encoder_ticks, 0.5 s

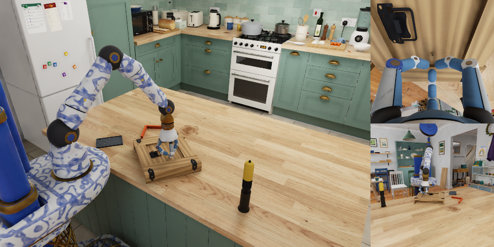R joints 3 41 -22 109 16 35 31, 461 -177 71, -6 -8 -100, 43 -90 5, 13, tips 0 -15 132, 13 7 132, -12 7 132. Torso joints 534. Base. Camera -384 -886 868, 71 51 -49, 59 -81 0
2088,2514,1798,3283,2225,2449,2406,13,0,-15,132,13,7,132,-12,7,132,534,0,0,2048

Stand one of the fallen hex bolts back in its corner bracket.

1921,2616,1694,3216,2147,2511,2581,14,0,-15,132,13,8,132,-13,8,132,534,0,0,2048
